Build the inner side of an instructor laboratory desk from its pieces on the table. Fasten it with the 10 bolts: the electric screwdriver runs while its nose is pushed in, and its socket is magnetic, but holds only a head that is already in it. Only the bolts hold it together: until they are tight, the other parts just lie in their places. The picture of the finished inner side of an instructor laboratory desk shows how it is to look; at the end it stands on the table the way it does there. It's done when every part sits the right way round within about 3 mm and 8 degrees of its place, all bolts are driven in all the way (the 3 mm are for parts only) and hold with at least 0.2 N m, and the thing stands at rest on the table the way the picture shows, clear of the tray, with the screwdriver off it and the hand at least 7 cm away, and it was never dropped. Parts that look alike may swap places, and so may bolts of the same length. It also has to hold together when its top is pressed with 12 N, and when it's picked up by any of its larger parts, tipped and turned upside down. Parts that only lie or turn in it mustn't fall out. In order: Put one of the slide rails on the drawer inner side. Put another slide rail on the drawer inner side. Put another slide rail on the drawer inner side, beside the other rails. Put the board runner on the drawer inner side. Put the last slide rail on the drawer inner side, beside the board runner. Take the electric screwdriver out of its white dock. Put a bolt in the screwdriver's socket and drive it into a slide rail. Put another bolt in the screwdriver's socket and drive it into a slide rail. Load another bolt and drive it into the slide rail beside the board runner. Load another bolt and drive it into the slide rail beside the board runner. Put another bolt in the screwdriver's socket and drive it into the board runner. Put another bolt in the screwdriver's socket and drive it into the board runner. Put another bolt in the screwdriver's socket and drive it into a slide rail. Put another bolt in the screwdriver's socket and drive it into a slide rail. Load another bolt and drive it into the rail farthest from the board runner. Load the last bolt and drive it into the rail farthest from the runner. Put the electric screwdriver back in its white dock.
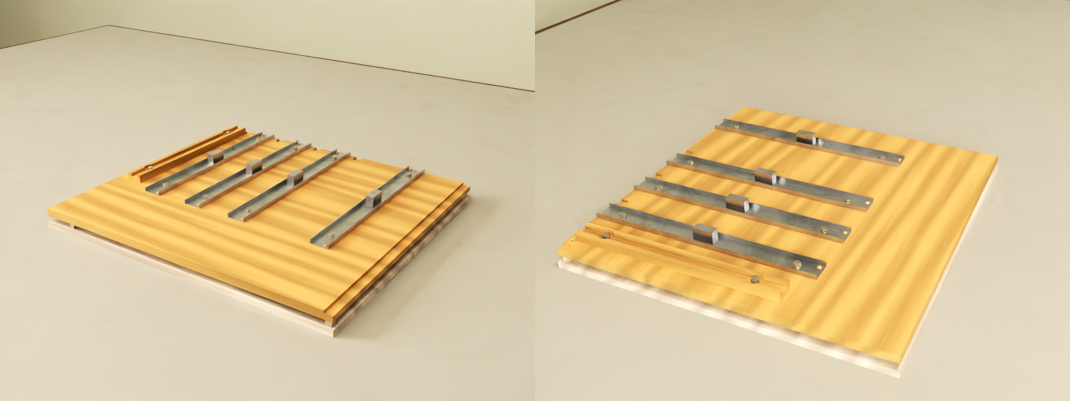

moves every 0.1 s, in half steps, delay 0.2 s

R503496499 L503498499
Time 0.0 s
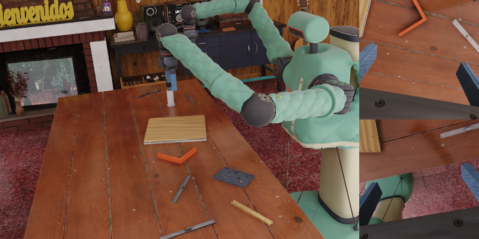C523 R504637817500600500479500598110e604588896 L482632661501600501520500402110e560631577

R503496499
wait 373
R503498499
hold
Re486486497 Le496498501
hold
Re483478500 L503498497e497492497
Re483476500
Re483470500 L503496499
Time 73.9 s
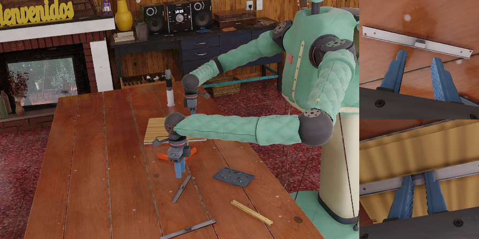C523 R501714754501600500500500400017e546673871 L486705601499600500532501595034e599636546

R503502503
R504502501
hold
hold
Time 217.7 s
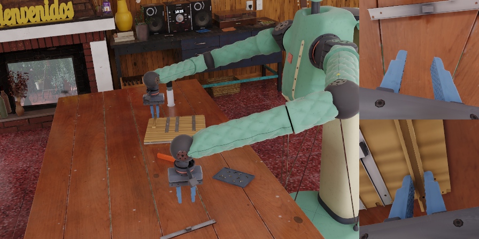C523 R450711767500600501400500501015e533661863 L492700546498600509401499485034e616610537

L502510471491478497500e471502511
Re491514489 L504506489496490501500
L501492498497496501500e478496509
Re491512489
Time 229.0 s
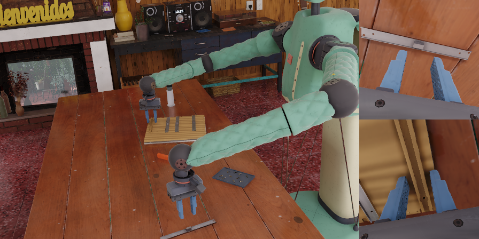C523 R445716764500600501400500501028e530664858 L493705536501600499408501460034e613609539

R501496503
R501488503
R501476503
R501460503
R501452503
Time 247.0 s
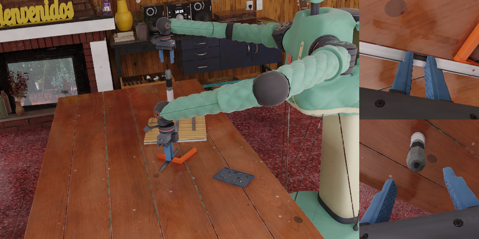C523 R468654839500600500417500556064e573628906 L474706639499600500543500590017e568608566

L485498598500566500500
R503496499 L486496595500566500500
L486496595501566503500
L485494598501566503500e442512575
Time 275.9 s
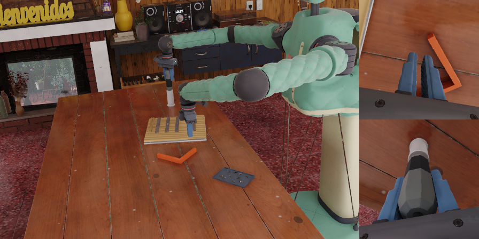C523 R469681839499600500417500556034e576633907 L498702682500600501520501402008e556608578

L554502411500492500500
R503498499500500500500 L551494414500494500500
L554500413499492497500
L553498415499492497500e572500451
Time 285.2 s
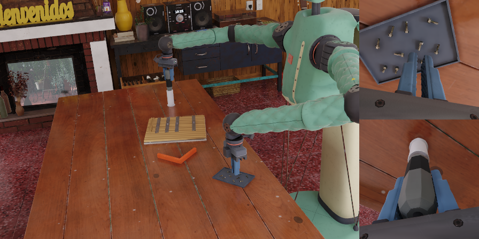C523 R469681839499600500417499555034e576632907 L541714612501600501536500407008e630614534

L503512499
L503510499
L502508501
L500506500
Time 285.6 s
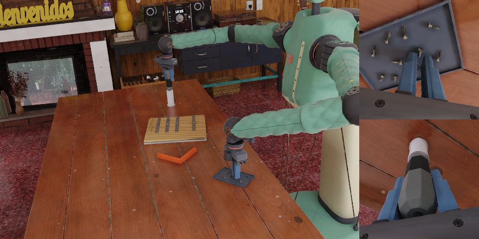C523 R469681839499600500417499555034e576632907 L541718613501600500535500406008e629616534

L501504498
L503504499
L503504499e486496504
Re490510492
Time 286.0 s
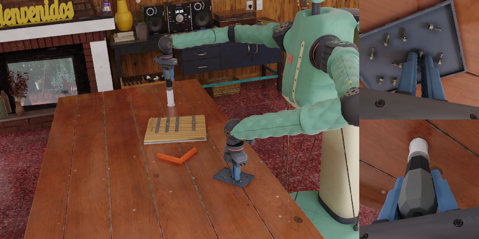C523 R469681839499600500417499555034e576632907 L541720613501600501535500406008e628616534

hold
hold
hold
hold
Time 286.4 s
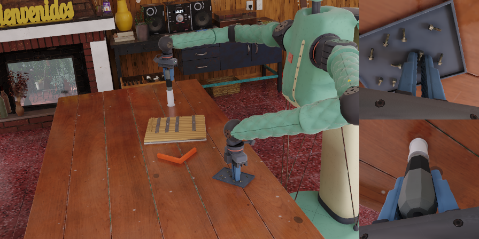C523 R469681839499600500417499555034e576632907 L541720613501600501535500406008e628616534

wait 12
L502500501500500500492
hold
hold
hold
hold
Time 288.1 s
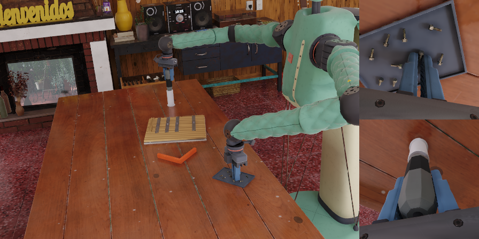C523 R469681839499600500417499556034e576632907 L541720613501600501535500406002e628616534

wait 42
R503496499
R503492499 L503496499
R503486499 L503490499
R503472499 L503480499
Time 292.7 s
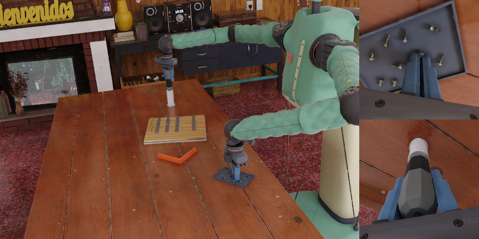C523 R469681839499600500417499555034e576632907 L541720613501600501535500406002e628616534

R503454499 L503470499502498501500
R503436497 L503462503506496500500
R503426497 L504458514513490498500
R503416499 L502458530527478497500
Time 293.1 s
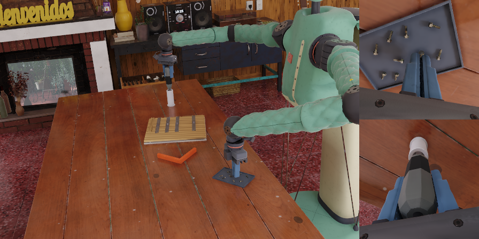C523 R469675839500600500417500555034e576631907 L541716613501600501536501407002e629615534

R503418499 L500458549541466493500
R501426498 L501458564555454487500
R504438495 L499458576565446482500
R506450487 L497456582572444474500e516516497
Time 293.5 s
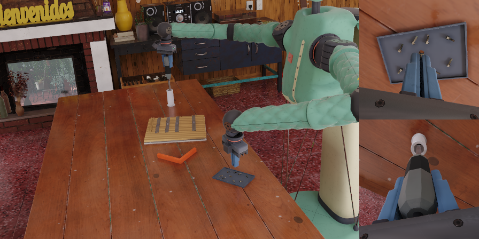C523 R469659839500600500417500555034e574629906 L541707621502597524554519418002e634614533

R513464475 L499454582572448468500
R522474455 L500452580573452462500
R530480436 L500450578575456454500
R536484419 L498450573574464452500
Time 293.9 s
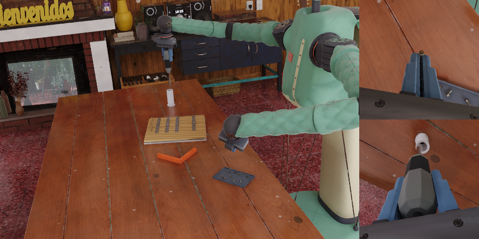C523 R470650835500600500417500556034e571628905 L540697638501572569585536461002e639618532

R538486409 L499454563567472453500e475538506
R542488404e453518471 L499462551555480458500
R542488404 L500470536541488468500
R540484408e451498470 L501482522525494483500
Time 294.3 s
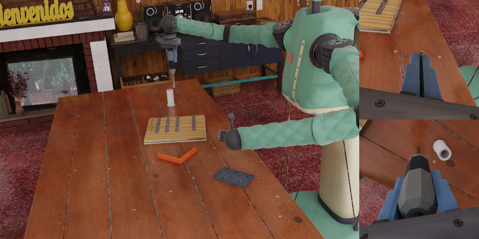C523 R478648817500600500417499555033e566631901 L540688653498530595599512498002e638625533

R540488408e448494467 L502492511513496494500
R540486408e447486465 L502494505505498498500
R541486406e444486460
R538488407e445480458
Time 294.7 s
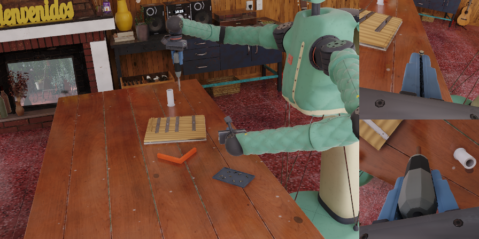C523 R486647797499600500417499555034e557631896 L539685657496514599600500504002e636630533

R538488407e440482452
R540488410e439486449
R542488409e438480447
R541484406e436478440 Le489500502
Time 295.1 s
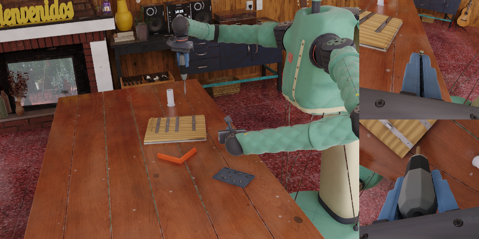C523 R494645777499600500417499555034e546626888 L539685657496514599600500504002e636629533

R540484408e439470439
R538486407e440464435 Le486496504
R540490408
R538486407e440478422
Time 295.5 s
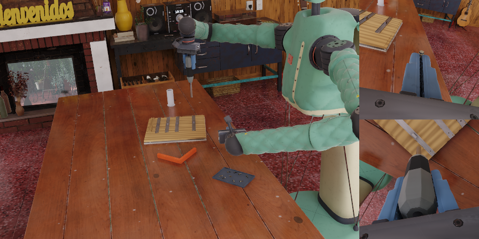C523 R503643757500600500417499556034e534620877 L539685657496514599600500504002e636629533

R539494412e446464424 Le489506502
R538486414e449462421
R539488412
R540482410
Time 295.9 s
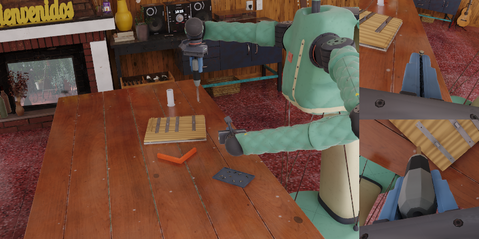C523 R511642736500600501417499555033e521613861 L539686657496514599600500504002e636628533

R539488412e452488405
R538488414
R539486412
R541490413
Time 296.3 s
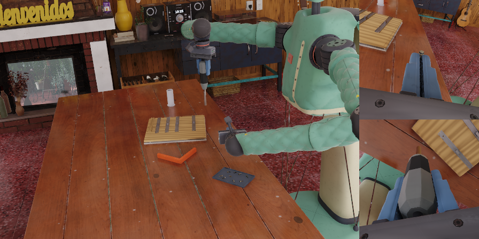C523 R519639716500600501417499556034e511609842 L539685657496514599600500504002e636629533

R540486410e470488397
R540486410
R541486413500498500500
R541486413
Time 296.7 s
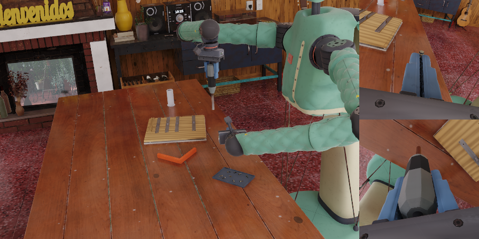C523 R527638696500600501417499556034e503606820 L539685657496514599600500504002e636629533

R538490414
R538490414e491490397
R538492416
R533498423
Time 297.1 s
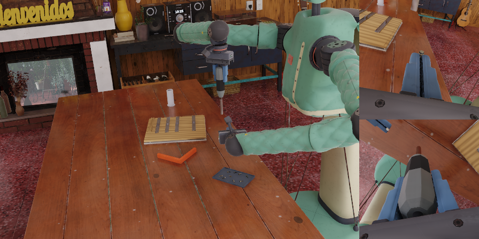C523 R536636676500600501416499555034e499603797 L539685657496514599600500504002e636630533

R527504433
R517504451
R510506470
R505504485
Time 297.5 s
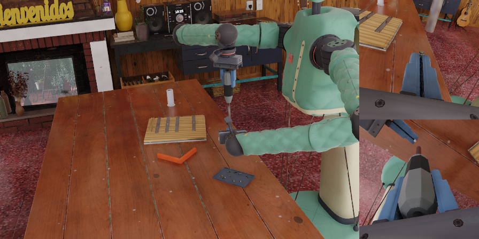C523 R542637660500600501416499555034e499601778 L540685657496514599600500504002e636629533

R503500497
hold
R503496503
hold
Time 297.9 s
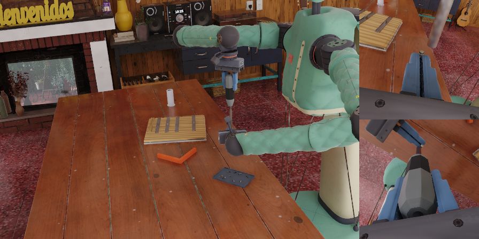C523 R543639656500600501416500555034e499602773 L539685657496514599600500504002e636629533

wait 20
R501496503
R499498504
R496502505
R493508508
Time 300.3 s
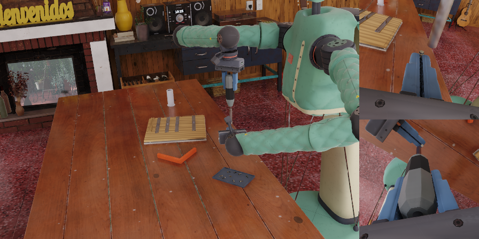C523 R543639656500600501416499555034e499602773 L539685657496514599600500504002e636629533

R491510507
R494510506
R499508504
R501506503e501506498
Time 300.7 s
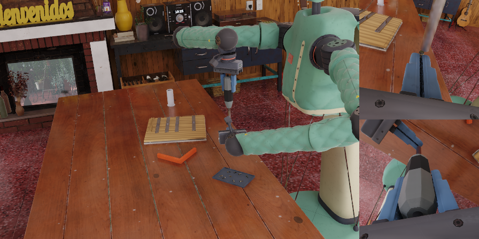C523 R541641657500600501416500555034e499604774 L539685657496514599600500504002e636629533

R502506501
R502506501
L501490503
R503500503
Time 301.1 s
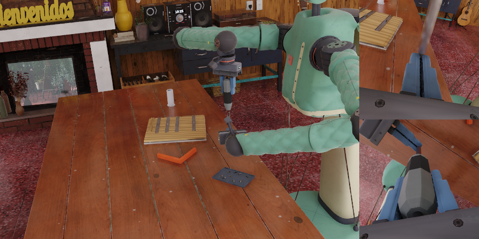C523 R540644657500600501416500555034e499604775 L540686657496515599600500504002e636630533

R503496503
R501494503
R501494503
hold
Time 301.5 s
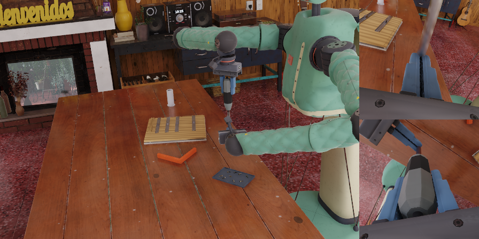C523 R540643657500600501416500555034e499604775 L539685657496514599600500504002e636630533

hold
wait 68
L501498503500500500515
L501498503500500500514
hold
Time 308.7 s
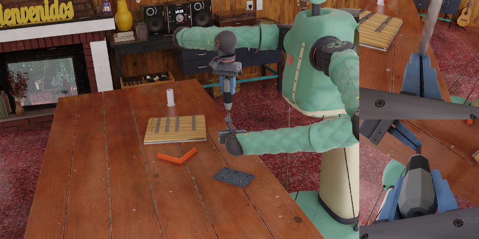C523 R540643657500600501416500555034e499604775 L539685657496514599600500504002e636630533

hold
hold
R501492503 L503496499
R501488503 L502496494
R500484506 L503498484494500500500
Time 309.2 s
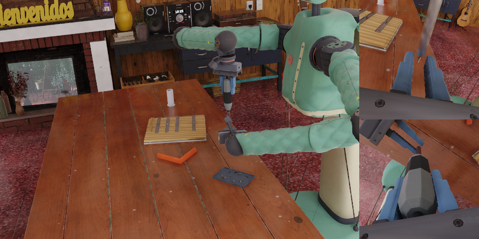C523 R540643657500600501416499555034e499604775 L539685657496514599600500504016e636630533

R497480516 L503502472485500499500
R484484533 L506510460468498495500
R472490550 L508522452448498491500
R466500562 L510530453435494486500
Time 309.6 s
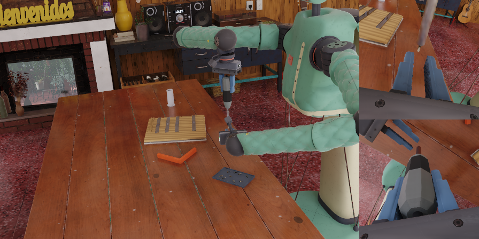C523 R540641658500600501416499555034e499603776 L540685653496519598600500504016e639628533

R459506570 L511536451428490481500e496448499
R459510570 L509536450429482478500
R459510568 L509536448433474475500
R461514571 L513538445436464471493
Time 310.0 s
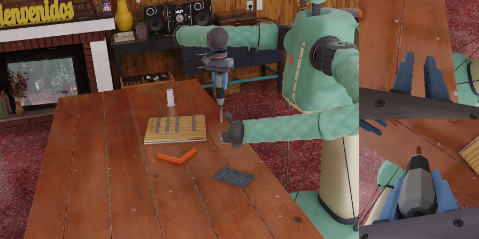C523 R532642671500600500416500555034e499605791 L542692642496559580599492510016e643618532

R457512574 L513534445440452471500e464468507
R457512574 L513530445445444470500
R454514579 L513530445450430472500
R453514581 L514528448457420477500e466486507
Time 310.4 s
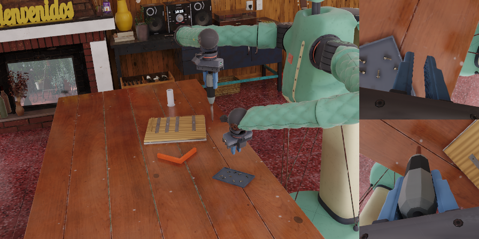C523 R523645686500600500416500555034e500609808 L544700630496589545590484541015e640611532

R452516585e524520584 L515528450467412480500
R452514583 L513524456476408485500
R450512582 L514522460481406489500
R452516583 L514522465486406493500
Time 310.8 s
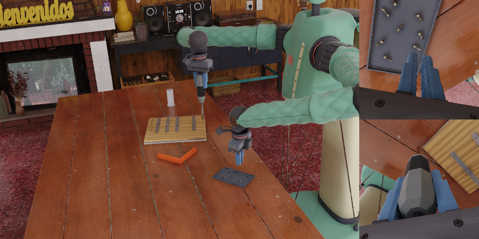C523 R512650703500600500416500555034e505613828 L546707618497599513548490587008e636608533

R449514586 L510516470491414497500e505528498
R450514584 L508512477494432498500
R450514582 L507510486496456499500
R450518584 L503504492498478499500
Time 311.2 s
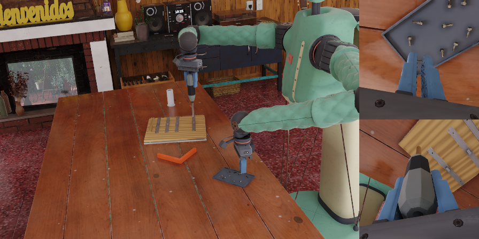C523 R501654721500600500416500555034e512616846 L549711610499600501481499598008e638611532

R450514584 L501498498500492500500
R452514585
R450516584
R450516584
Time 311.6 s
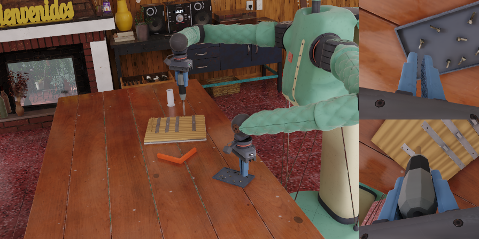C523 R490658739500600500416500555034e521619860 L549713608500600499460500592008e639613532

R449516586
R450514584
R454514579
R457514576e524502527
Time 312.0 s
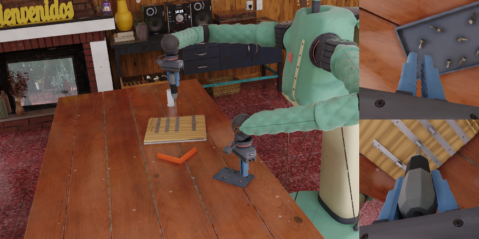C523 R478663757500600500416500555034e530621872 L550713608500600500461500592008e640613532

R466514562
R477512541
R488508523
R497502508
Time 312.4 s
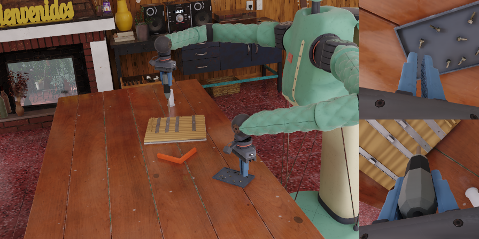C523 R469667772500600500416500555034e536622879 L550713608500600499461500592008e640614532

R502498501
hold
R502496501
hold
